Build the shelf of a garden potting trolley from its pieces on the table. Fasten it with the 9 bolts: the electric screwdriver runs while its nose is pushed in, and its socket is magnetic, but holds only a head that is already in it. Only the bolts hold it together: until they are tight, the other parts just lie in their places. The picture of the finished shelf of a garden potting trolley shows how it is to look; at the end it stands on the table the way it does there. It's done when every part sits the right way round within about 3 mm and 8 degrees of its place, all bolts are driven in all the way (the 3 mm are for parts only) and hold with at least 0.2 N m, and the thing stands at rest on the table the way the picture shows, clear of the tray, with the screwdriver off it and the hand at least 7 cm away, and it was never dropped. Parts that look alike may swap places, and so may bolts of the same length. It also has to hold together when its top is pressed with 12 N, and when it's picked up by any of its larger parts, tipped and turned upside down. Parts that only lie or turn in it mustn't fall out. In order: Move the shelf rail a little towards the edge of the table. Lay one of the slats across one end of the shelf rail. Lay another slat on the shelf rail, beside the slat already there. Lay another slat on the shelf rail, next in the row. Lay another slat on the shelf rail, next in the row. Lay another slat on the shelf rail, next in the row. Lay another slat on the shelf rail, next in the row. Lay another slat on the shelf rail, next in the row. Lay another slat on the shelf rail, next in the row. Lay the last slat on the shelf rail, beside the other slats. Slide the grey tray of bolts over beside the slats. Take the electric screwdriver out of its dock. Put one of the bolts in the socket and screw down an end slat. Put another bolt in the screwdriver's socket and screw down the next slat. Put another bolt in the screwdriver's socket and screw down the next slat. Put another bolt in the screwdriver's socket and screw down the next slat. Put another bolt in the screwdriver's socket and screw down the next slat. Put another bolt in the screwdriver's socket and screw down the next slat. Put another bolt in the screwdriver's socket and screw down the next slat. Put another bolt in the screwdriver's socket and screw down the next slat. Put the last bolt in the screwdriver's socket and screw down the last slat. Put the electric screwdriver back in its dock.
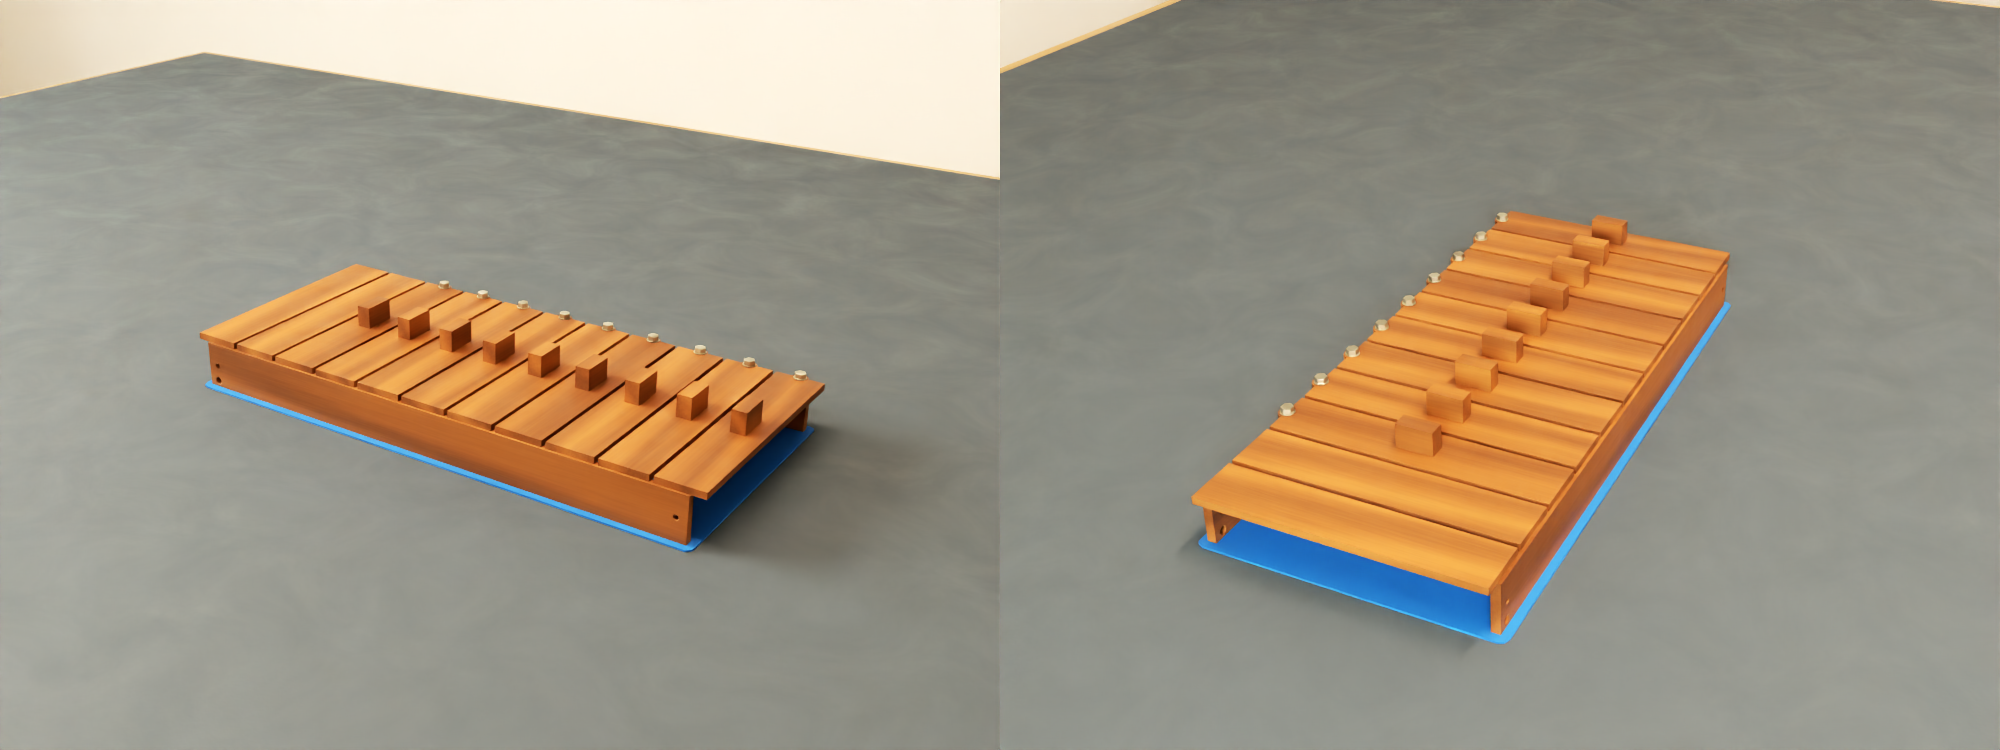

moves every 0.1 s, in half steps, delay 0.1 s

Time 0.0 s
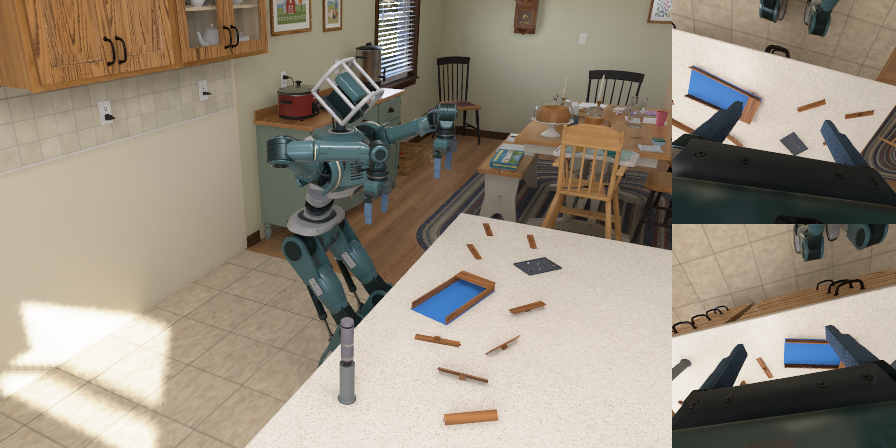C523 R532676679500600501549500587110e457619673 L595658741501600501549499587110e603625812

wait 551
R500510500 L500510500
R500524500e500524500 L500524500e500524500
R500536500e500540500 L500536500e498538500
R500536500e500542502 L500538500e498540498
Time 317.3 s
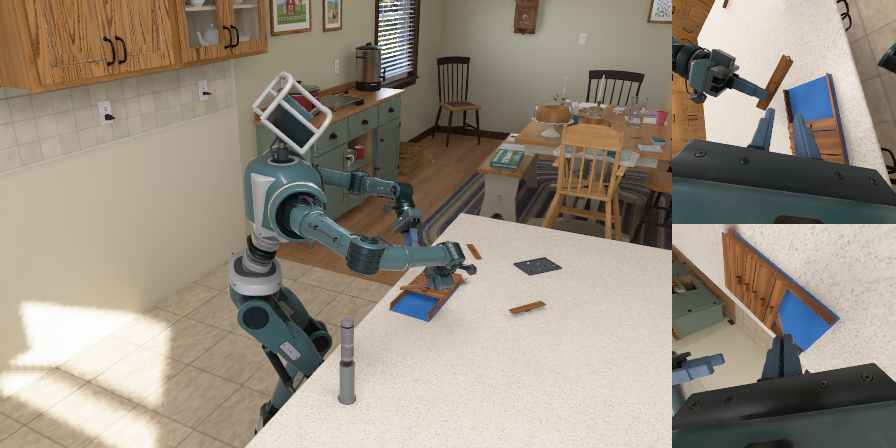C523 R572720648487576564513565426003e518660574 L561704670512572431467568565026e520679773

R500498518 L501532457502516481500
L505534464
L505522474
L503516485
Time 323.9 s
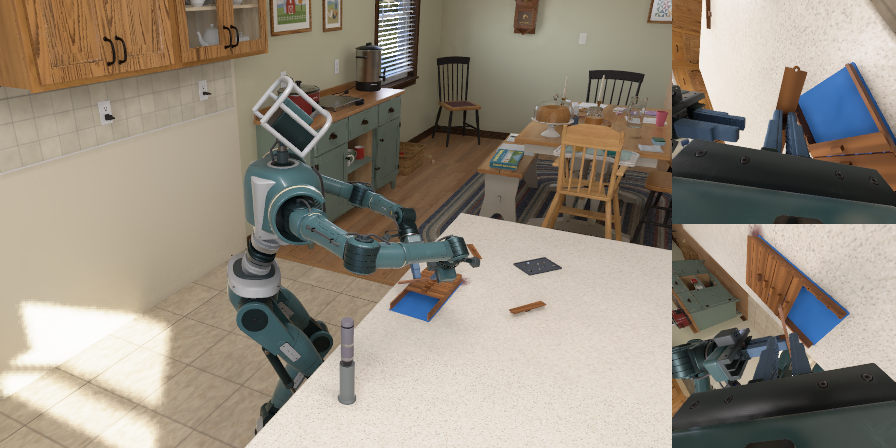C523 R574708643487571569513571430017e515658572 L564719653514571430492571570007e522686758

R503486485
hold
hold
hold
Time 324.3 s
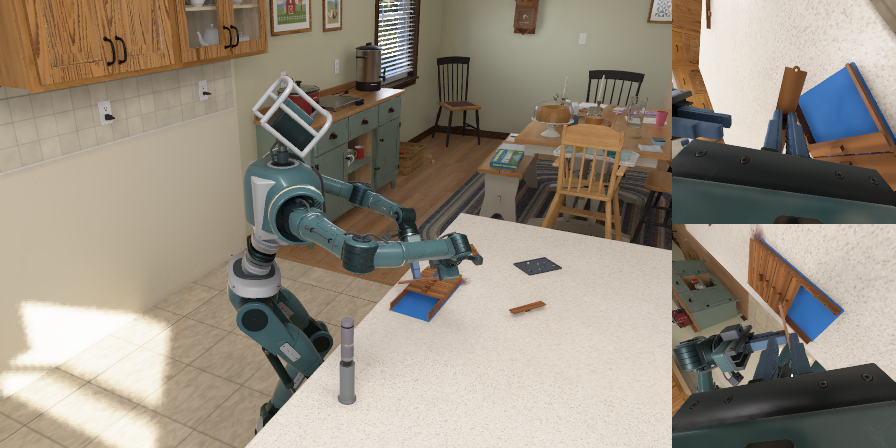C523 R574706640487571569513571430017e514657571 L564719653514571430492571570007e522686758

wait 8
R498498500498500500500 L501500504500498502500
R498494498496500501500 L503502512502492508500
R495490495492500500500 L505502523503484516500
R490482492485500497500 L511506541506472529500
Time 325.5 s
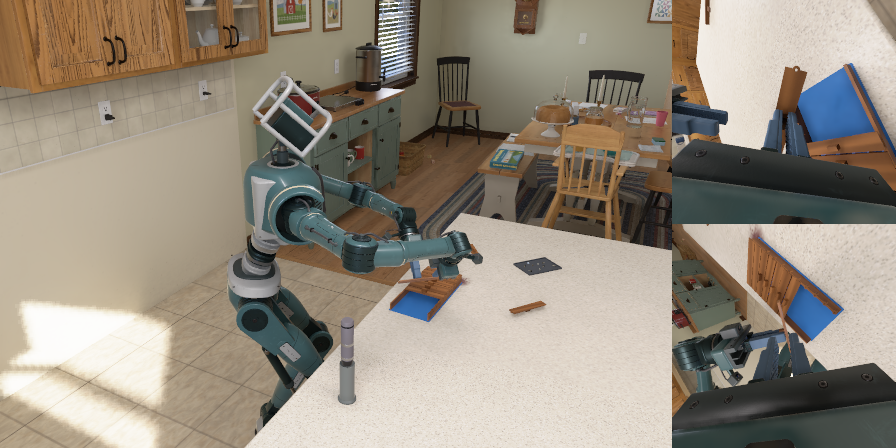C523 R574705640487572568513569429017e514657571 L564719655514572432487570570007e522686758

R484474491478500494500 L514508556508460539500
R479464486470500494500 L516510566512452545500
R474458483464500493500 L517510570512450545500
R472454482462500494500 L517510572511446543500
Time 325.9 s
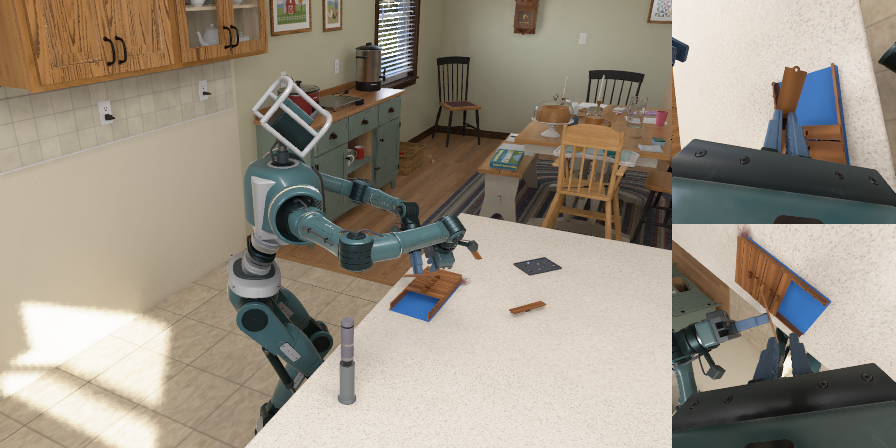C523 R570699637490584554515555418017e511654570 L567721667511579440448556564007e522684763

R472452482462500494500 L517510570513446540500
R472448483462500494500 L515508570512444538500
R472446483462500494500 L515508572512442538500
R472448483462500494500e508468509 L515510572514440536500
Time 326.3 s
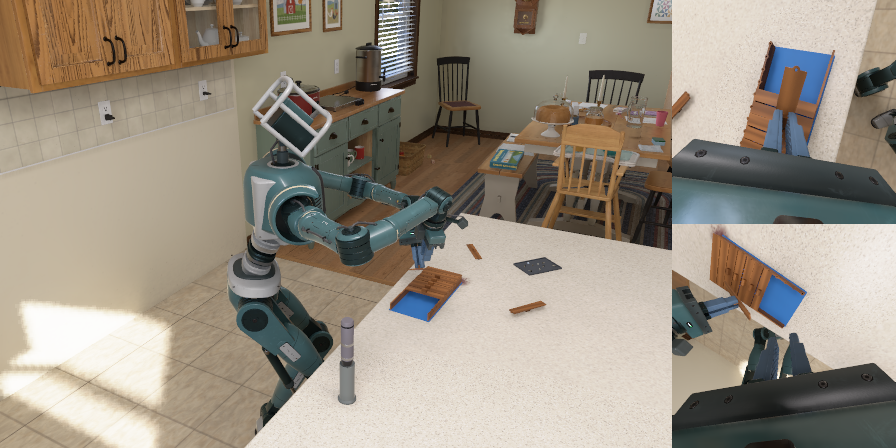C523 R564689633495596529517530406017e510650570 L570722682509587451414532540007e522681769

R474452485464500495500 L517510570513442534500
R479458486471500496500 L515510568514440530500
R483466489477498497500 L515510570514438528500
R488476492483498497500 L515508570514438528500
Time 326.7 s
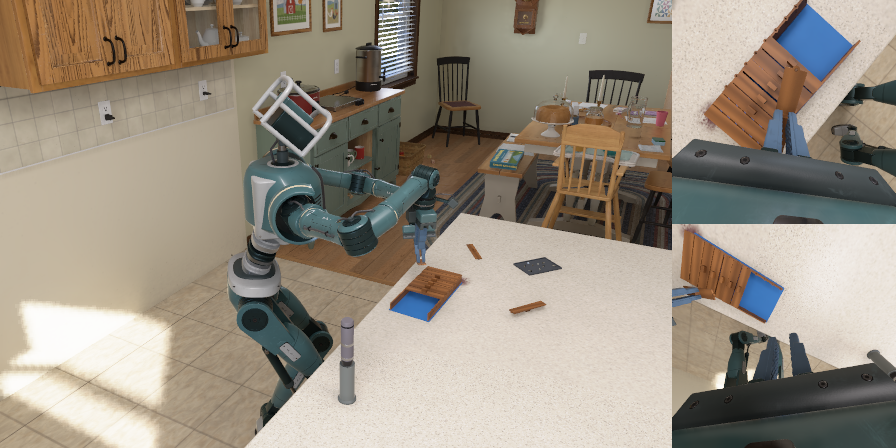C523 R560679630500600506518506402017e512644572 L572724696507593463400507500007e521678774

R493484495489500498500 L515508570516438525500
L515508570517436523500
L515508570517434521500
L515508570516434517500
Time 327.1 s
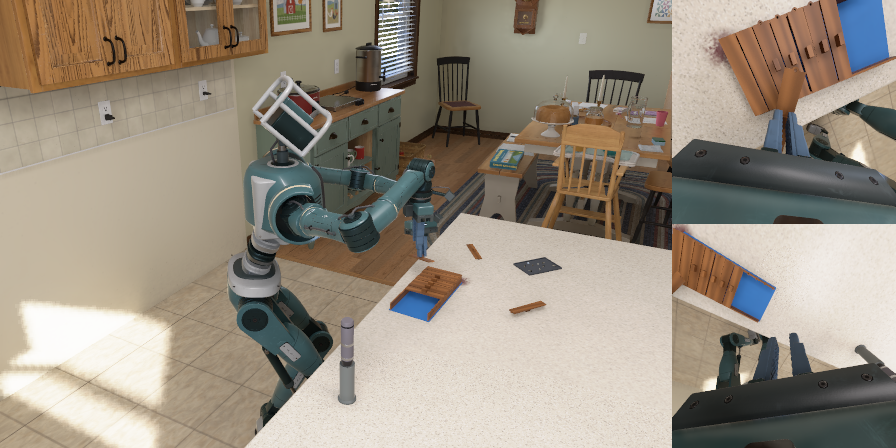C523 R558676629501600499518499402017e513642573 L575726711503597476411492455007e521676777

L517508570515436515500
L515508570517434513500
L515508572517434513500
L513506569516438509500
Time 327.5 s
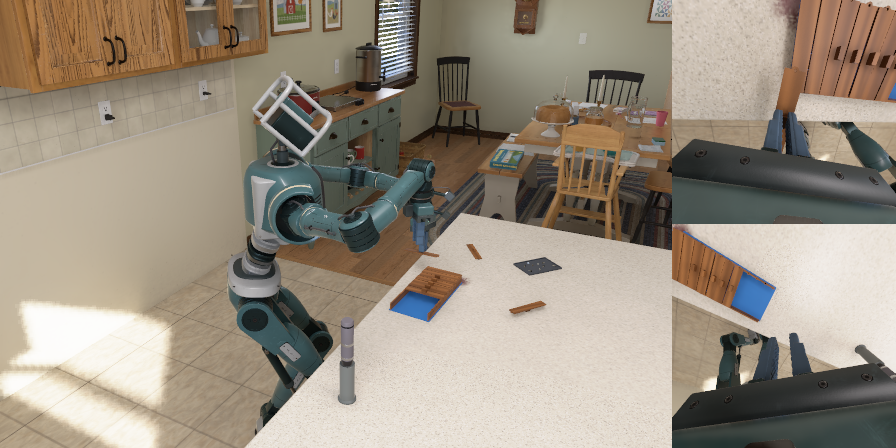C523 R558676629501600500518499402017e513642573 L578727725501599488443491418007e520674780

L511506561516444507500
L509504543513458503500
L505504525509474502500
L503502512
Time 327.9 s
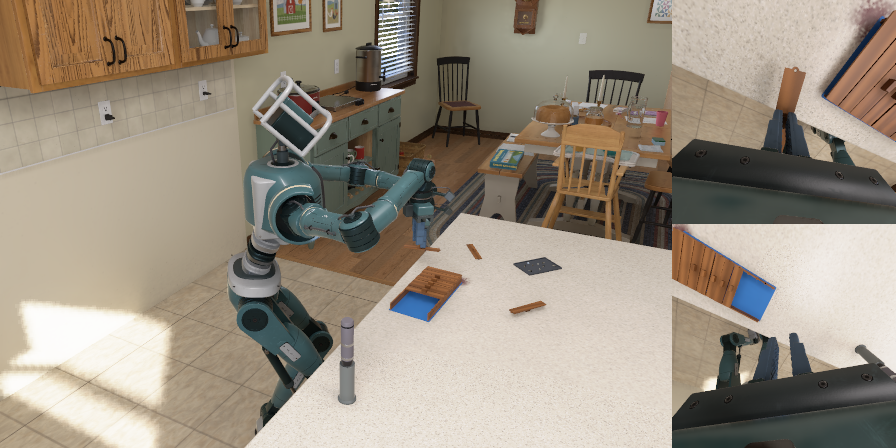C523 R558676629501600500518499402017e513642573 L580729736499600498476498403007e520672781

hold
hold
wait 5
B497496493
B491488480
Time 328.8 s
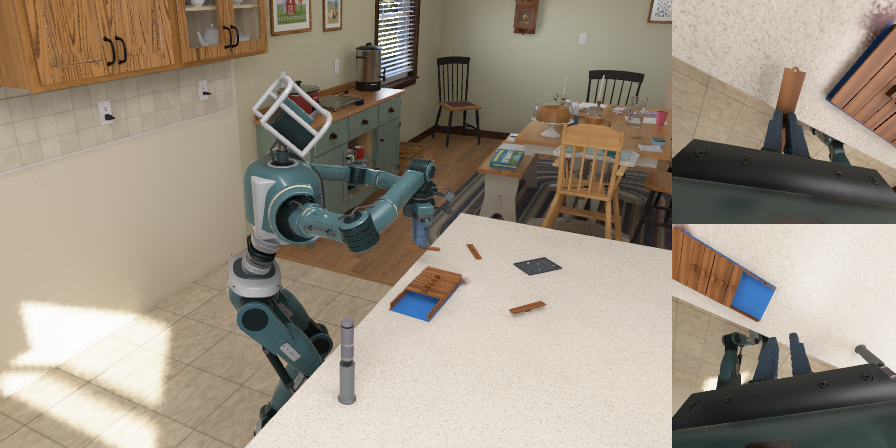C523 R558676629501600500518499402017e513642573 L581729737499600499478499402007e520672781

B485479466
B481474457
B480473455
B482476460
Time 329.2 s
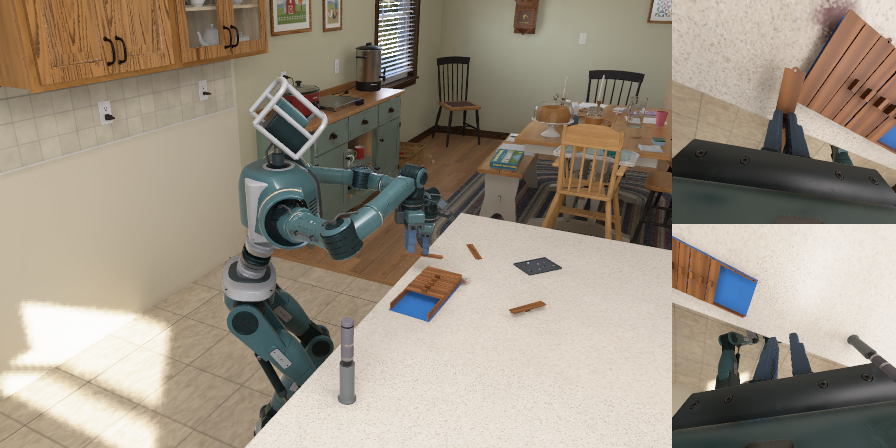C523 R549676611501600499510499400017e499642560 L580729718499600499470498405007e523672766

B487482470
B493490484
B497494490
B496491485
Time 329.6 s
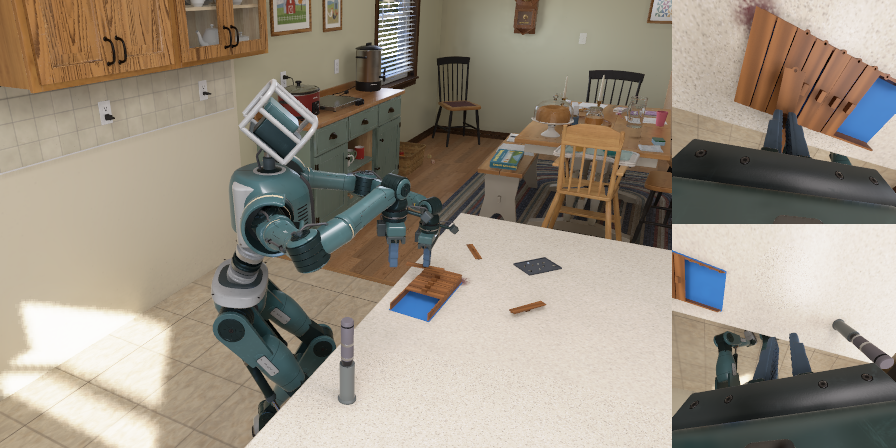C523 R536676593501600500501500400017e482642547 L578729696499600499461499408007e525672750

B491483472
B487475461
B485471456
B486472457
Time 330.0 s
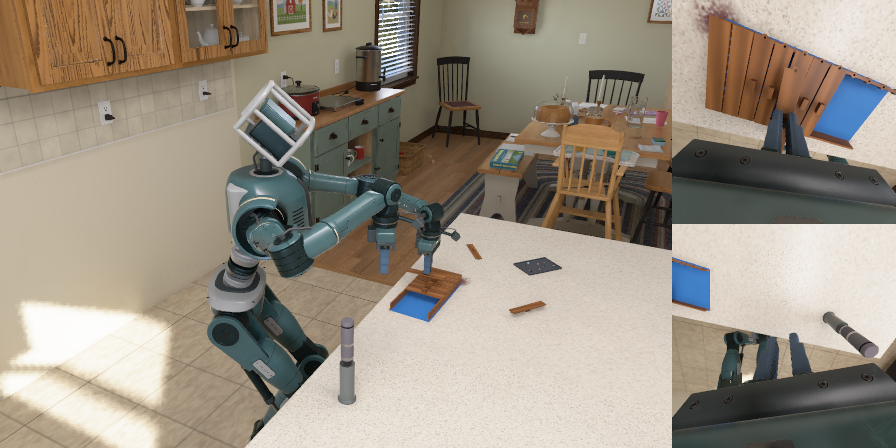C523 R528676581501600499494499400017e470642538 L576729681499600499455498411007e528672738

R500500500 B489477464
B493485477
B497493490
hold
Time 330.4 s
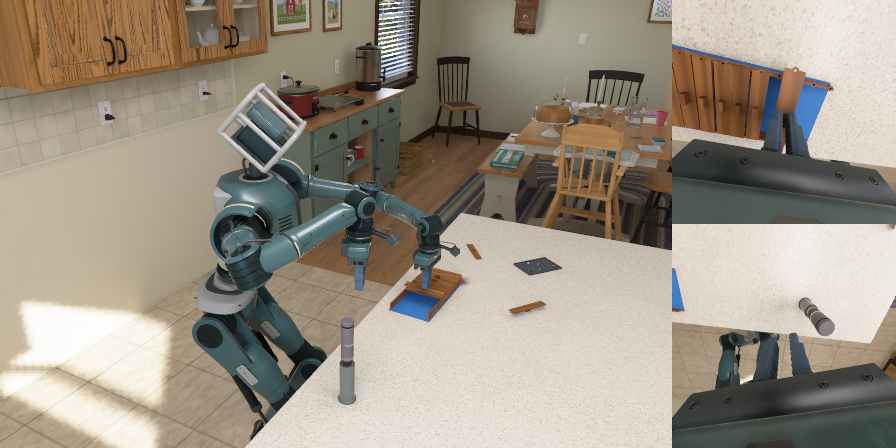C523 R512676562501600500483500401017e451643526 L571729656499600500446499416007e529672718

hold
hold
hold
hold
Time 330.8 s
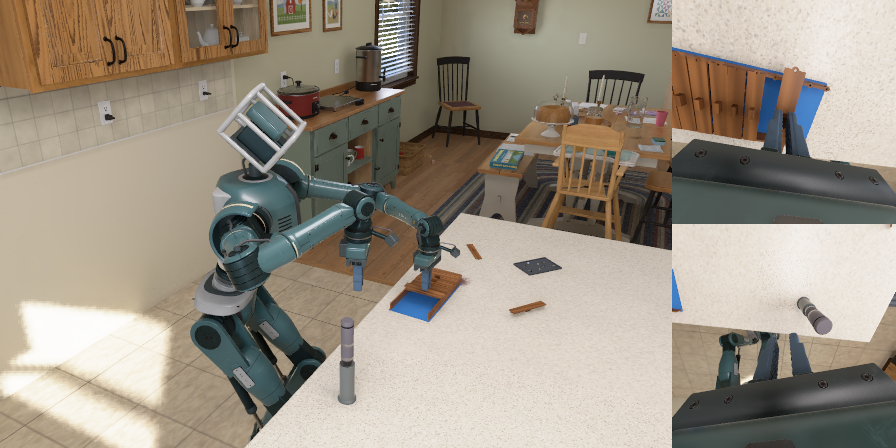C523 R512676562501600499483499401017e451642525 L571729656499600499446499416007e529672718

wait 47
L500502502
L500508508500500498500
L498516519497498497500
L494526530496498493500
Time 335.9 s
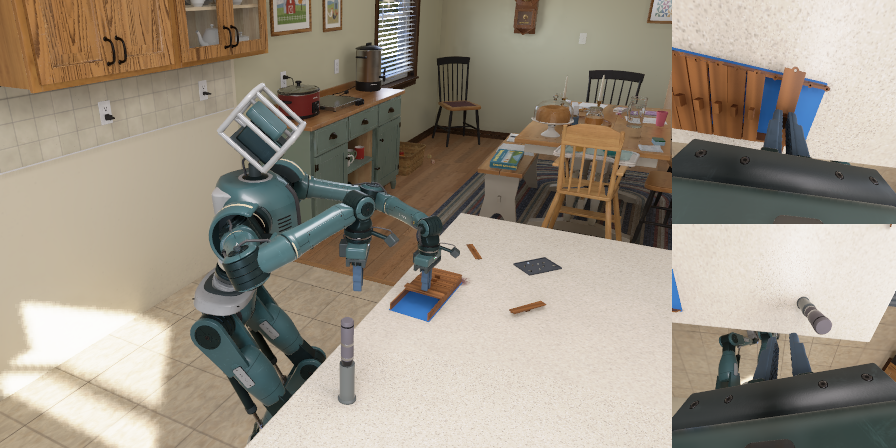C523 R512676562501600499483499401017e450642525 L571729656499600499445499416007e529673719

L493532532496498493500
L493534526497498495500
L497528517
L500522508
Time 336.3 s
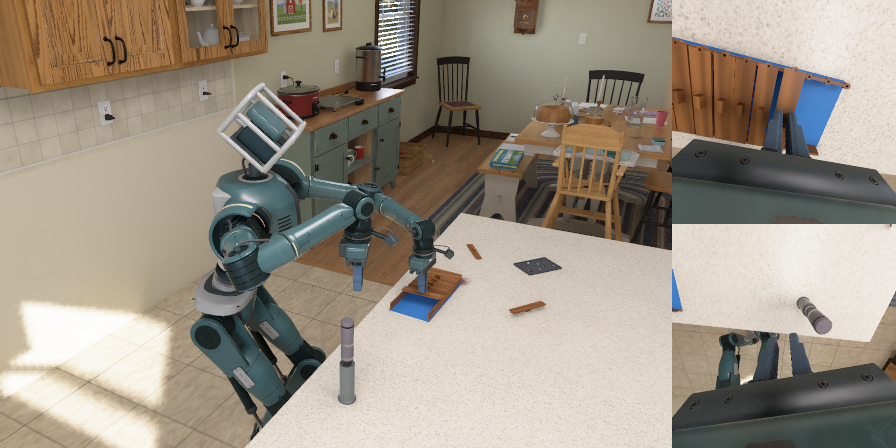C523 R512676562501600499483499401017e450642525 L569735662504600497447499415007e527676727

L500514502
L500510500
hold
hold
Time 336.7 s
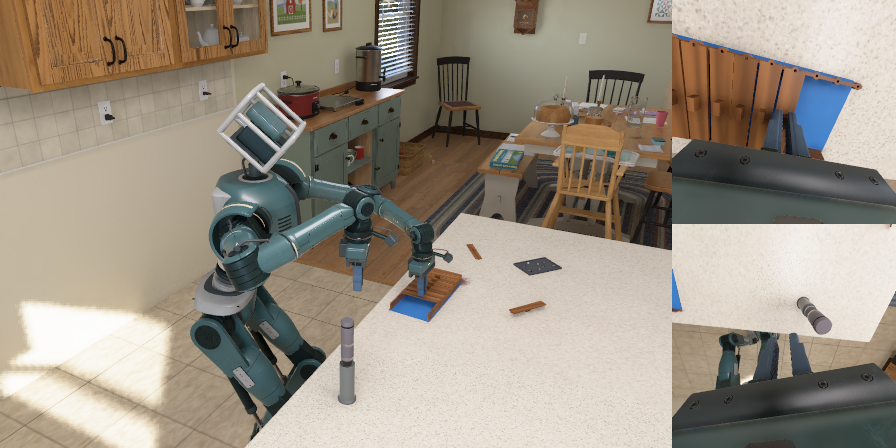C523 R512676562501600499483499401017e450642525 L569739663504600496447499415007e526677728

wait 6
L500500500498500500515
L500500500498500500510
L500500500500500500500
hold
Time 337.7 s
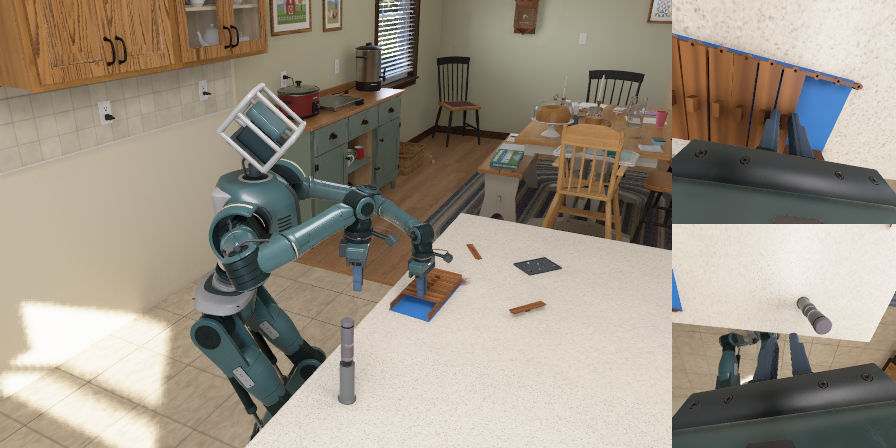C523 R512676562501600499483499401017e450642525 L569739663504600496447498415017e526678728

hold
L500492500
L500480500
L503464497
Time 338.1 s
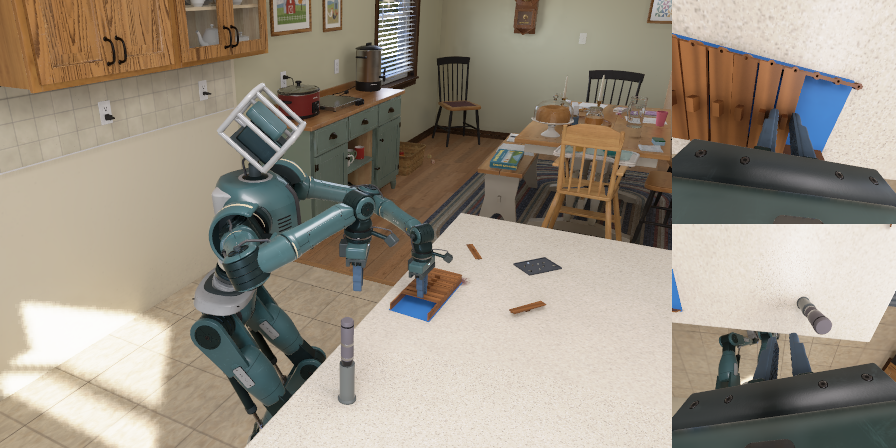C523 R512676562501600499483499401017e450642525 L569739663504600496447499415017e526677728

L509450494
L511452494
L509466494
L505484497
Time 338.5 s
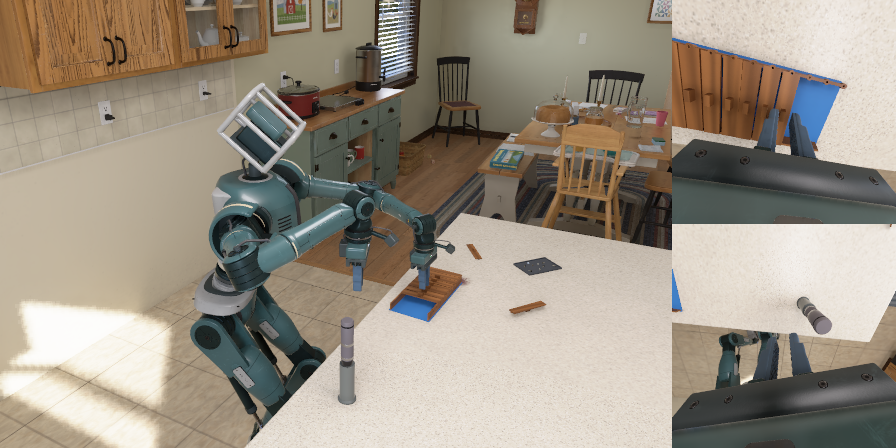C523 R512676562501600499483499401017e450642525 L571730662504600496447499415017e527673727

hold
hold
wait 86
R502500498
R508504488
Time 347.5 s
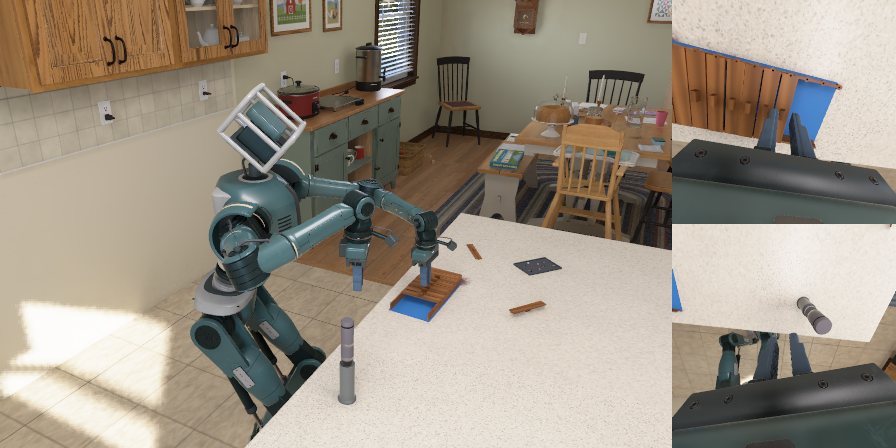C523 R512676562501600499483499401017e450642525 L571728662504600496447499415017e528672727

R515508474498502502503
R524518452495504503500
R530526428491506506500
R528536410489508506495
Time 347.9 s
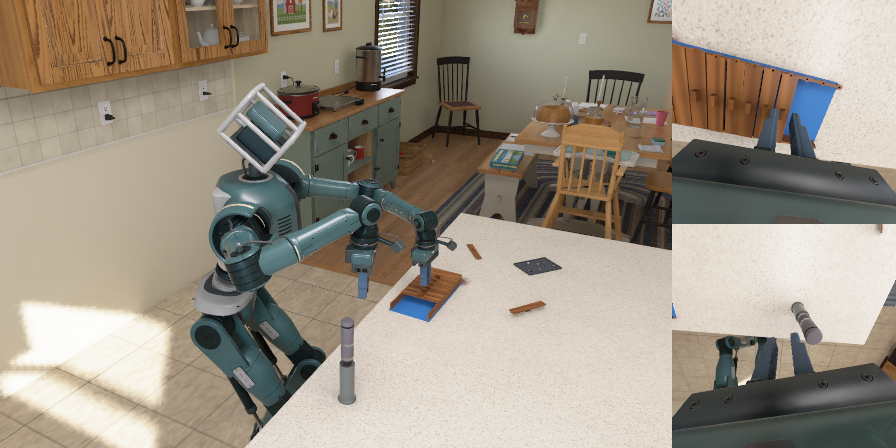C523 R516679555499600497481497402020e451643525 L571728662504600496447499415017e528672727

R522542401489510506500
R511546397487512507500
R501548400485512507500
R493550401485510507500
